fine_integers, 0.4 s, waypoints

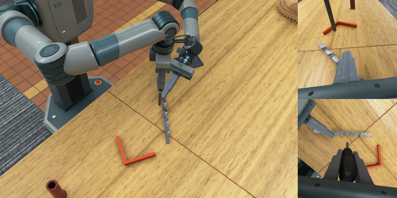R 659 -24 252, -1 0 -100, 62 -78 0, 28. L 625 49 73, 7 -88 -47, -100 -9 1, 0. Base. Camera 1058 -568 1020, -39 47 -79, 76 65 0
65879,-2401,25162,29643,10325,-112,2844,62476,4914,7300,16427,-14959,9776,0,0,0,0

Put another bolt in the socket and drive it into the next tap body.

69853,-2924,18039,29618,10321,-51,1948,62791,5732,4488,16898,-15400,9315,0,5,-1,4
